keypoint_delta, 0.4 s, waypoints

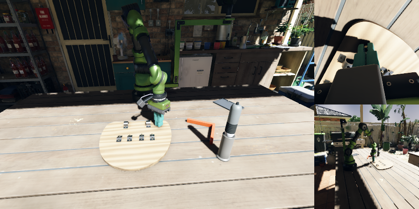R 2 393 558, 0 100 -1, 73 -1 -69, 6. Camera 422, -1 47 88, 100 2 0

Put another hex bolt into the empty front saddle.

R501502501502501496496501502
